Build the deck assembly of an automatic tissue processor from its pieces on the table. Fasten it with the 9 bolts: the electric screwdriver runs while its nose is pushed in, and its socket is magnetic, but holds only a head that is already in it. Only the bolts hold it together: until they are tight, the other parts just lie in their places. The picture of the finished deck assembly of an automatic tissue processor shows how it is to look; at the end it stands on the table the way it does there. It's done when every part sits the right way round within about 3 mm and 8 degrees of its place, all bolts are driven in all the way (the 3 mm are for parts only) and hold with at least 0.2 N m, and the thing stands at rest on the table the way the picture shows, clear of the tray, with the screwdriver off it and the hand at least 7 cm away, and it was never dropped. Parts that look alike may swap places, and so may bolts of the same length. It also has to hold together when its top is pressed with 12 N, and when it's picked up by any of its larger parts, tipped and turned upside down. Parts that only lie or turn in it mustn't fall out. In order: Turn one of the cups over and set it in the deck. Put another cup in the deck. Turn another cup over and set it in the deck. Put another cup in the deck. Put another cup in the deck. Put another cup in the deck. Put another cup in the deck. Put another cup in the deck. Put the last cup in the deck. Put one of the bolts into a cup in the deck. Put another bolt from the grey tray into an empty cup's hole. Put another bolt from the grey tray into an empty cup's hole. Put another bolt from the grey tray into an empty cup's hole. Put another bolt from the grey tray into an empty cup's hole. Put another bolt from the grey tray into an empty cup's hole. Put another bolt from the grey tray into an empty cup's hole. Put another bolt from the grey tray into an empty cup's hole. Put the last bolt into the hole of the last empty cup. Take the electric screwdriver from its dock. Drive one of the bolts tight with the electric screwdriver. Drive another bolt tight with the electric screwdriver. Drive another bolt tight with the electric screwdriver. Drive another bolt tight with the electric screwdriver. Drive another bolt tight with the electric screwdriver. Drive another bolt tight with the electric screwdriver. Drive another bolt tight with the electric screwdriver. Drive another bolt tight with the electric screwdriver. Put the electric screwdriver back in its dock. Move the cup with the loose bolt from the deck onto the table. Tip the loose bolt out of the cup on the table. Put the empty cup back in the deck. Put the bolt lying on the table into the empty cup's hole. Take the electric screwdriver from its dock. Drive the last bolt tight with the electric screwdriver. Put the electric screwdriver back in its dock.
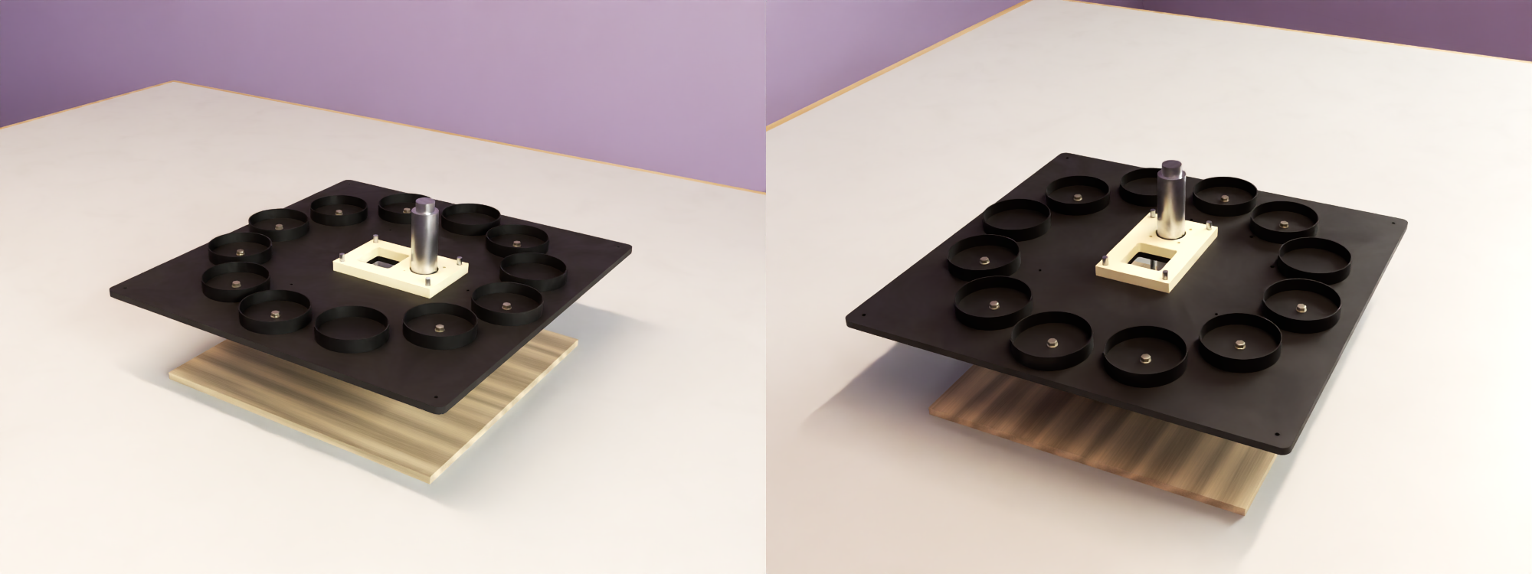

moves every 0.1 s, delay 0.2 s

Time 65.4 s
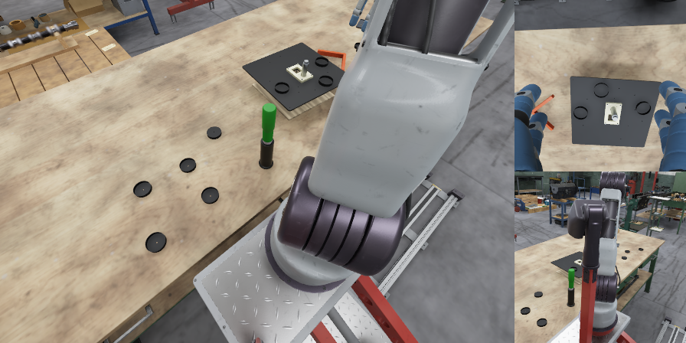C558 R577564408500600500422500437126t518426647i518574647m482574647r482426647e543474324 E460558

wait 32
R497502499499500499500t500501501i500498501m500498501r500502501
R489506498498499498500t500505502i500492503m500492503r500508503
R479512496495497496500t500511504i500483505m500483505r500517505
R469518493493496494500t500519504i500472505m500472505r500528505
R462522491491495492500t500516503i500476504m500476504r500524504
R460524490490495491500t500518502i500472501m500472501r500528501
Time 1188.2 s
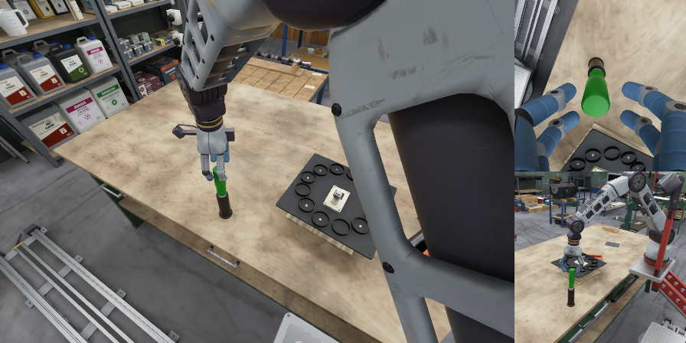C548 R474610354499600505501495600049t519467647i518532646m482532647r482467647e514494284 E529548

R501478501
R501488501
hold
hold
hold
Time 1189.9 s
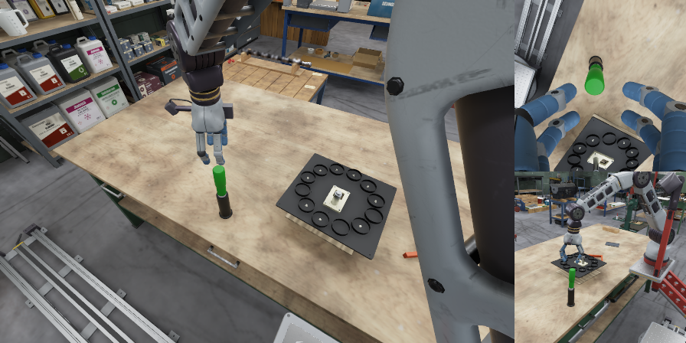C548 R474596354498600505501495600050t518467646i518533646m482533647r482467647e517490279 E529548

hold
hold
hold
hold
hold
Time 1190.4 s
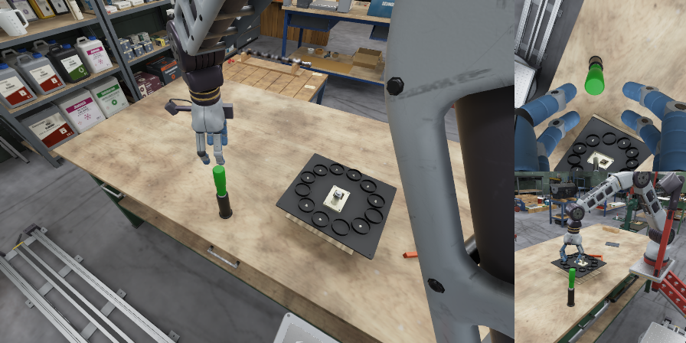C548 R474596354498600505501495600050t518467646i518533646m482533647r482467647e517490279 E529548

done
